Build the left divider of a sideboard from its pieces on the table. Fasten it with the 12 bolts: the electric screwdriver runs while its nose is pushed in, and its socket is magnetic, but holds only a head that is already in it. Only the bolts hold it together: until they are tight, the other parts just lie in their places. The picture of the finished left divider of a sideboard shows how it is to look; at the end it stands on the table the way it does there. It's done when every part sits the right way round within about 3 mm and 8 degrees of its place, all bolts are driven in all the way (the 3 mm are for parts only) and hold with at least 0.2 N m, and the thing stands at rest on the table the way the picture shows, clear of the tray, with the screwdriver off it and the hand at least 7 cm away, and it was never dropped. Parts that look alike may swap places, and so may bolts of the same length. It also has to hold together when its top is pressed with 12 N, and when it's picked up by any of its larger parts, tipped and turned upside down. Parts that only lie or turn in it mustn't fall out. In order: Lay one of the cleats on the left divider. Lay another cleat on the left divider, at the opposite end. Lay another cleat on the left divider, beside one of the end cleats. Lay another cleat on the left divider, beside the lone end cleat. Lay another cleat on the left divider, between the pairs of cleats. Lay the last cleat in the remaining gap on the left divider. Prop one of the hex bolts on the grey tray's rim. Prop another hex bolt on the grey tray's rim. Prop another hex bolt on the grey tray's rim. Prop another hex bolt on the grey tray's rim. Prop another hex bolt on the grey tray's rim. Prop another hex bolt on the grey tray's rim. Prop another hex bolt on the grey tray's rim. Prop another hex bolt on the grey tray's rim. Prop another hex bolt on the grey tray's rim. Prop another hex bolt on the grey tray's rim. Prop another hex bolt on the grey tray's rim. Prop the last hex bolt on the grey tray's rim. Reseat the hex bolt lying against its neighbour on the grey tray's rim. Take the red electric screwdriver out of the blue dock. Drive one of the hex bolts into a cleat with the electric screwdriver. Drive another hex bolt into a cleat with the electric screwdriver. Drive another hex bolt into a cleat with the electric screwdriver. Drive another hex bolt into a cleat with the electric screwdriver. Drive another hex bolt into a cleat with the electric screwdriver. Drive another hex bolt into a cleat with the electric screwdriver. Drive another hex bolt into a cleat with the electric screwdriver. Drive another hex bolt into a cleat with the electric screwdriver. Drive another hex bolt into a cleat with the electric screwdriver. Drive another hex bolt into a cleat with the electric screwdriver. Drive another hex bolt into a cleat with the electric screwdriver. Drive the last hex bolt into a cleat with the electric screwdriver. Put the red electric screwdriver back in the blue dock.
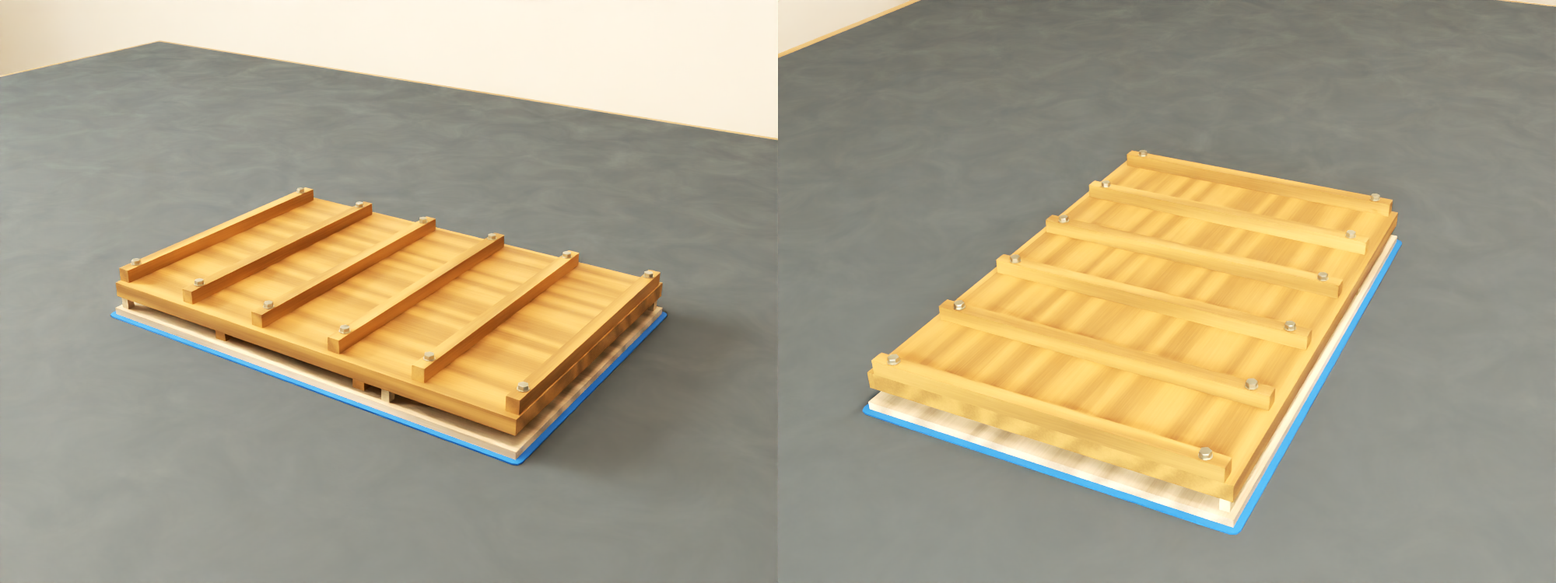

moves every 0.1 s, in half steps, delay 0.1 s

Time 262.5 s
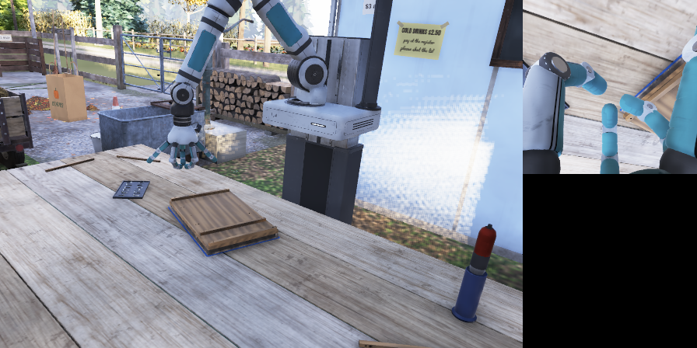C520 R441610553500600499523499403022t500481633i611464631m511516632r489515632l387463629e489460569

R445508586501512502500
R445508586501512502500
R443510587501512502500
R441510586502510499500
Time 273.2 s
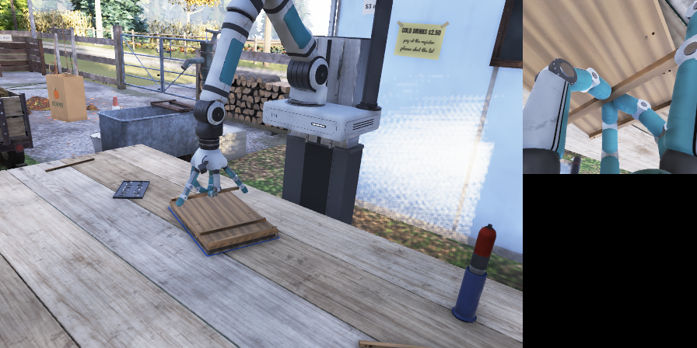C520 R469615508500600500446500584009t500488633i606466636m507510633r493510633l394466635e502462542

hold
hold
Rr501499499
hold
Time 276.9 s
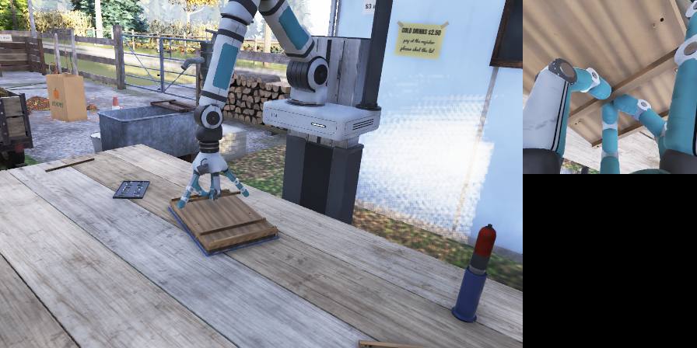C520 R469621513504600492450509586009t500488633i606466636m507510632r493510633l394466635e497464544

R495518523494500496500
R498514513
R500510506498500501500
R501508502
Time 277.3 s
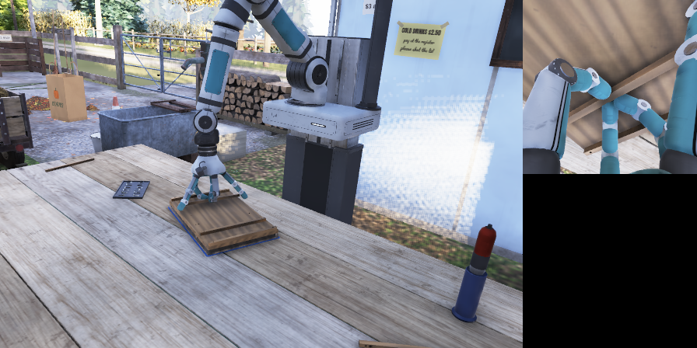C520 R468625519507599488451514586009t500488633i606466636m507510633r493510633l394466635e492467546

R501506502
R501504502
hold
hold
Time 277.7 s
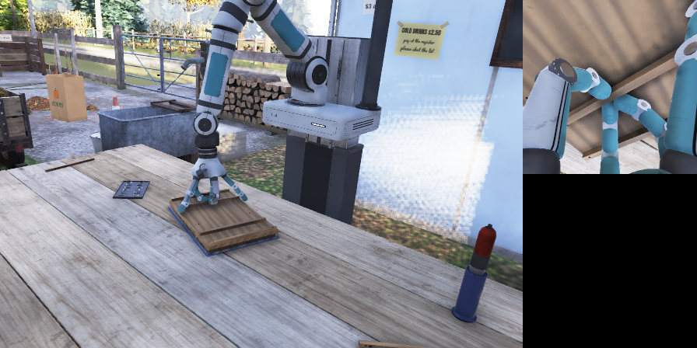C520 R468627519507599488451514586009t500488633i606466636m507510633r493510633l394466635e490469546

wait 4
Rt500501499i502499499
Rt500501500i501500500m500499500r500499500
Rt500499500m500501500r500501500
Rm501501500r499501500
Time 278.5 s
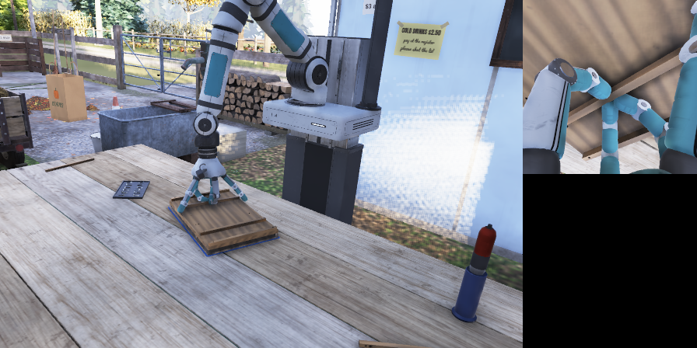C520 R468627519507599488451514586009t500488633i607466635m507510633r493510633l394466635e490469546

Rt500498500m501501500r499501500
Rm501501500r499501500
Rt500497500m502503500r498503500
Rt500497500i503499498l498499498
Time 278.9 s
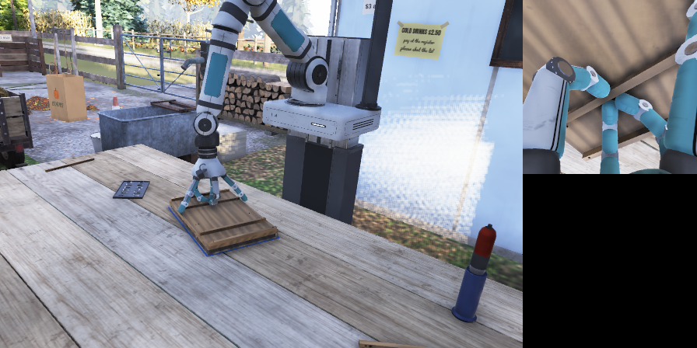C520 R468627519507599488451514586012t500486633i605466636m508511633r492511633l394466635e490469546

Ri505498496l496499496
Rl495498495
Ri505498495l495498496
Rl496499497
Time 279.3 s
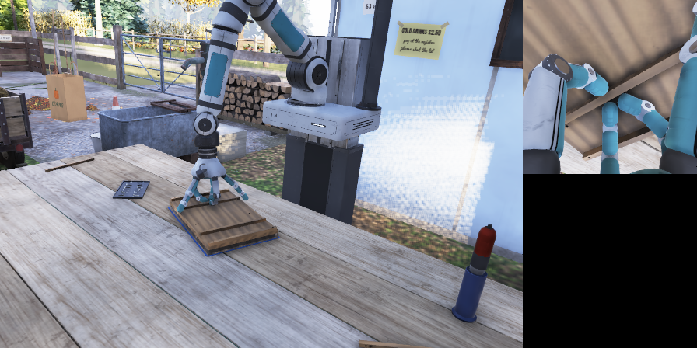C520 R468627519507599488451514586018t500483633i609465633m510514633r490514633l391464632e490469546

hold
R501496502i503499498
R499498503
R498502507505498502500i504499496
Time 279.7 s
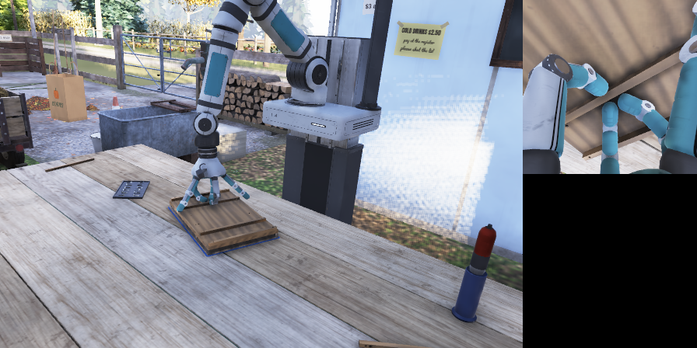C520 R468627519507599488451514586018t500483633i609465633m510514633r490514633l387463629e491468546

R497502510508498504500i503499497
R496500508
R496500508
R496500508
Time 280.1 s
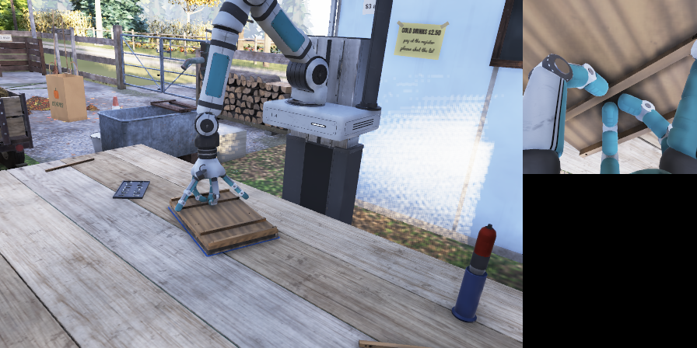C520 R467627520505599491450510586018t500483633i613464629m510514633r490514633l388464630e491469545

R496500508
R498498507
R498496507
R498494507
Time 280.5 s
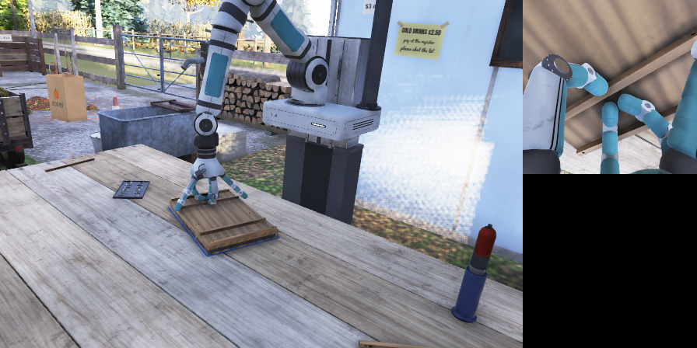C520 R467627521505599491450510586018t500482633i613464629m510514633r490514633l388464630e490469546

R496494508t500501499
R496494508t500502498
R496492508
R498492505t500504497
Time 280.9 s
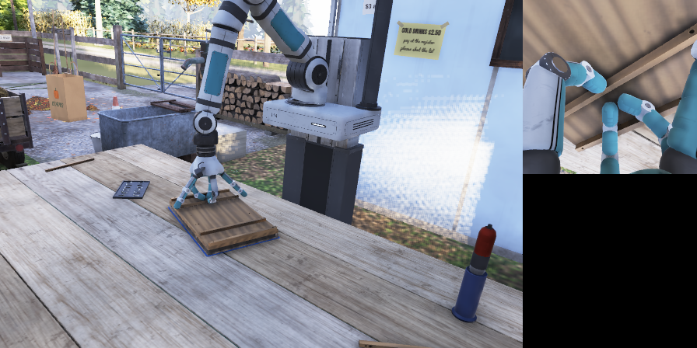C520 R466626522505599491450510586020t500480634i613464629m510514633r490514633l388464630e490468547

R498494505t500504498
R498494507t500501500
R499496509t500499501
R497498510
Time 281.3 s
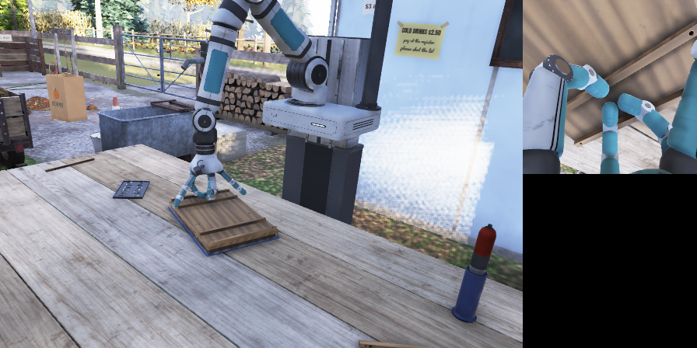C520 R465625523505599491450510586017t500484632i613464629m510514633r490514633l388464630e491467548

R496500508
R499504504
R501506502
R501504502
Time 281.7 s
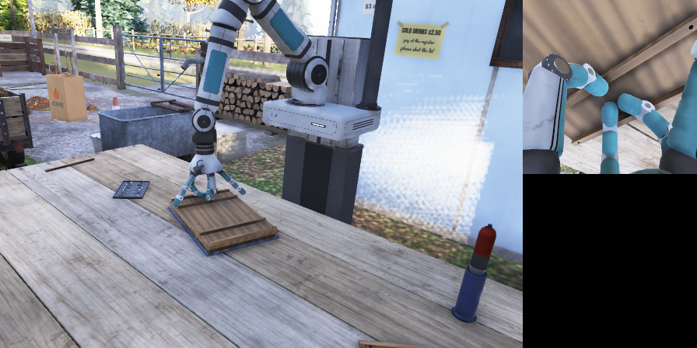C520 R465626524505599491450510586018t500483633i613464629m510514633r490514633l388464630e490467549

R501502502
hold
R501502502
hold
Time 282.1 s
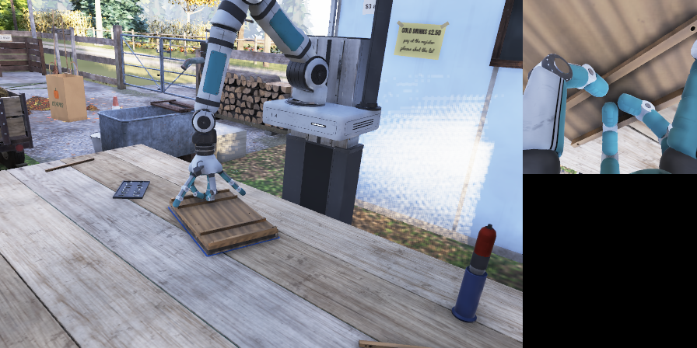C520 R465626524505599491450510586018t500483632i613464629m510514633r490514633l388464630e490468548

R503496501
R503480501t500499502
R506466494501500502500t500498501m501502500r499502500
R513464481503500503500t500498500
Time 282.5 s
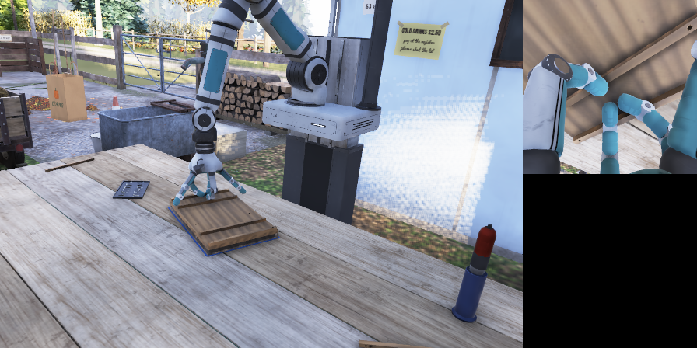C520 R465623524505599491450510586018t500483633i613464629m510514633r490514633l388464630e491466549

R519468470508500504500m501501500r499501500
R524472464510500503500
R524474464508500506500
R521476468508500504500
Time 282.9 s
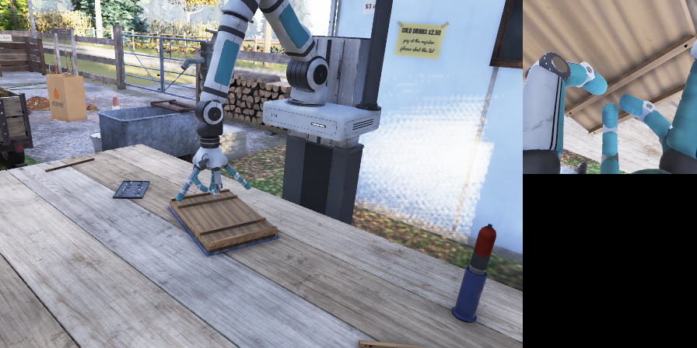C520 R469617517502600497449504586022t500481633i613464629m511515633r489515633l388464630e499462547

R517480475505500502500
hold
R502496499
R499498503500500500500
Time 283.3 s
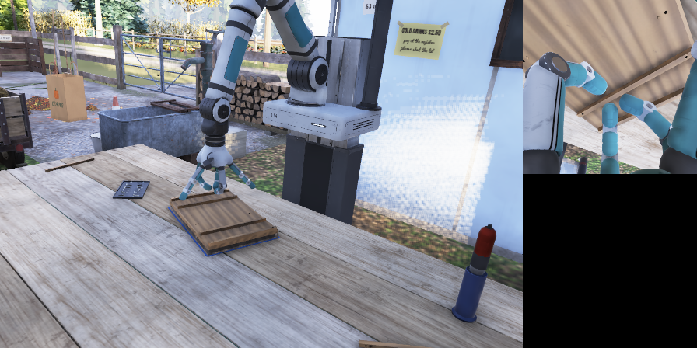C520 R472614513500600500449500586022t500481633i613464629m511515633r489515633l388464630e504460544

hold
hold
hold
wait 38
R503484501
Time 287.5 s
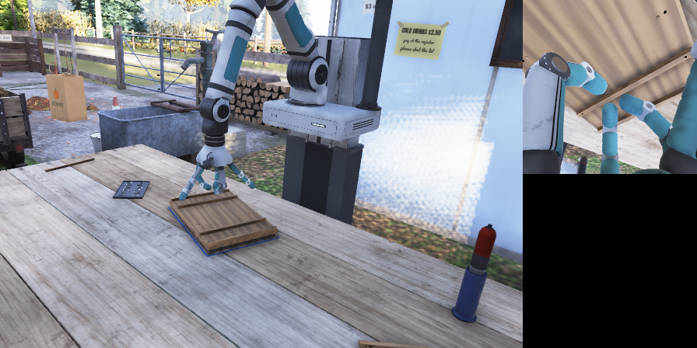C520 R472614513500600500449500586022t500481633i613464629m511515633r489515633l388464630e504460544

R502456499500498500500
R512438485500486500500
R529438462500470500500
R546448442500456500500
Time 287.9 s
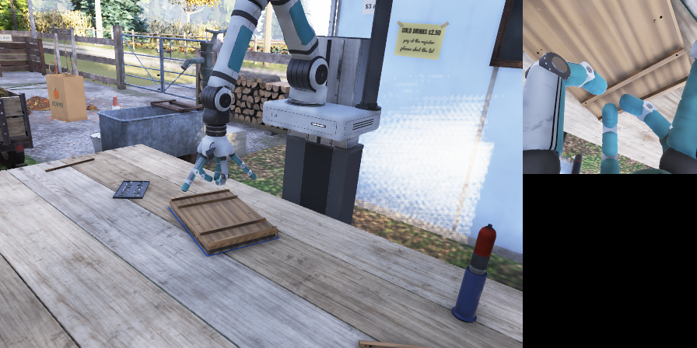C520 R474604510500600500443500582022t500481633i613464629m511515633r489515633l388464630e509455548

R558460427500444500500
R563466419499438498500
R565468419499436498500
R563468419499436498500
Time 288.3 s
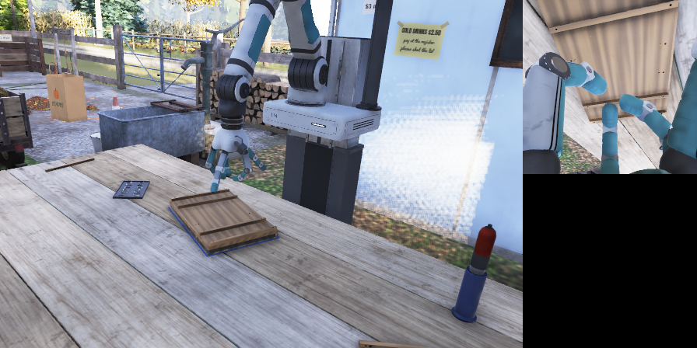C520 R487596493500600500414500551022t500481633i613464629m511515633r489515633l388464630e519452546

R563468419499438498500
R563468417499438498500
R560468416499436498500
R561468418499436498500
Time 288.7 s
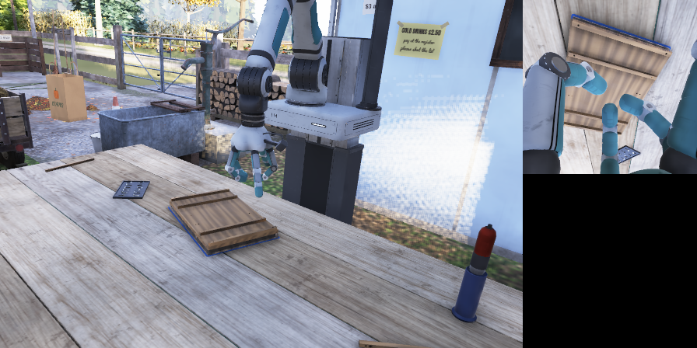C520 R501589475500600501400500504022t500481633i613464629m511515633r489515633l388464630e526452541

R563468419497438499500
R565468419497438499500
R566468420499438498500
R566468420500438500500
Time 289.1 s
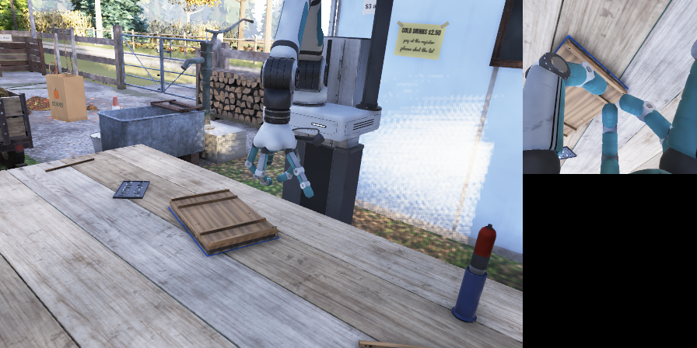C520 R513583458500600500407500463022t500481633i613464629m511515633r489515633l388464630e532455535

R563466417500438500500
R563466417499436498500
R561468420497436499500
R562468422497438499500
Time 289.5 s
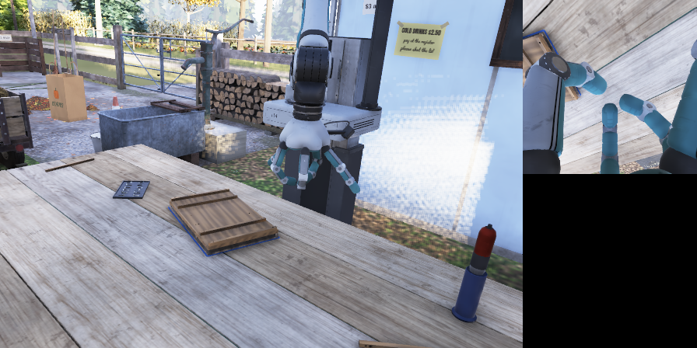C520 R528576440500600501436501424022t500481633i613464629m511515633r489515633l388464630e537461527

R563470424499438498500
R556474430500442500500
R544480443498452501500
R529486462497468499500
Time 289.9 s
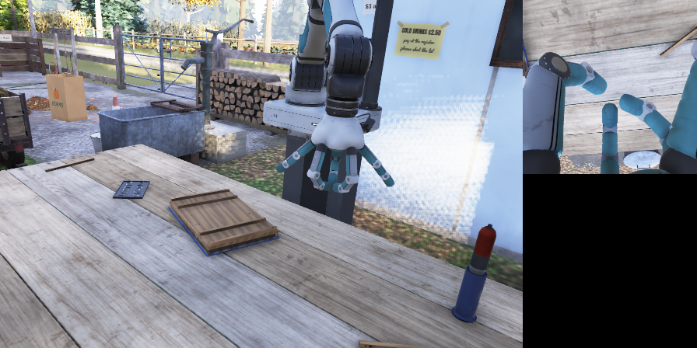C520 R541570423500600501477501403022t500481633i613464629m511515633r489515633l388464630e543470517

R512492485
hold
hold
R499498504500500500500
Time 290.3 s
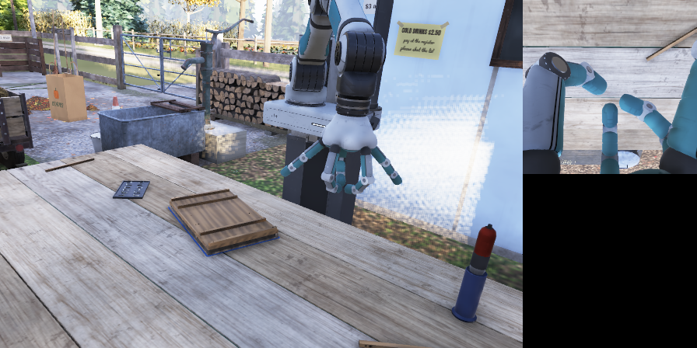C520 R545569417500600500491500400022t500481633i613464629m511515633r489515633l388464630e544473514

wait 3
B500501500
B499508500
B498518500
B497529500
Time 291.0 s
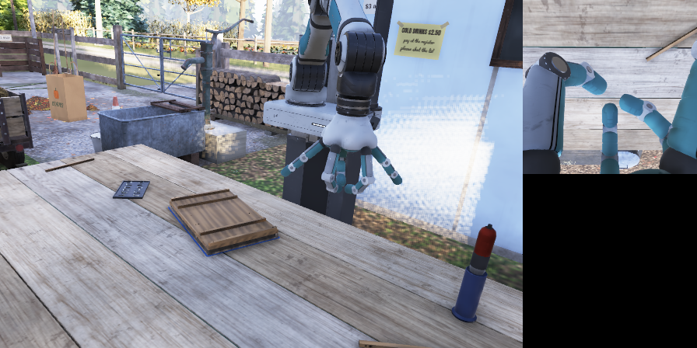C520 R545569417501600500491500400022t500481633i613464629m511515633r489515633l388464630e545473514

B496538500
B495545500
B495548500
B495548500
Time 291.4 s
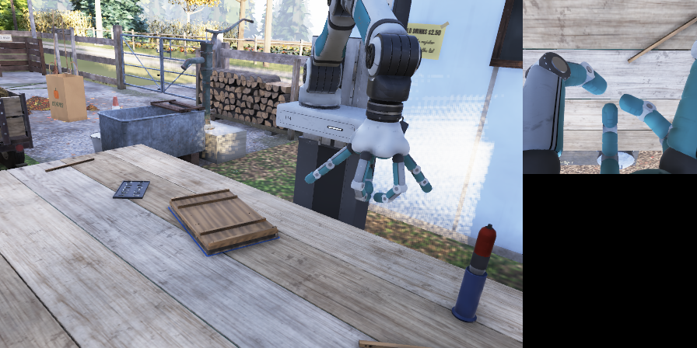C520 R559569407500600500491500400022t500481633i613464629m511515633r489515633l388464630e558473504

B495546499
B495541499
B496534500
B497524500
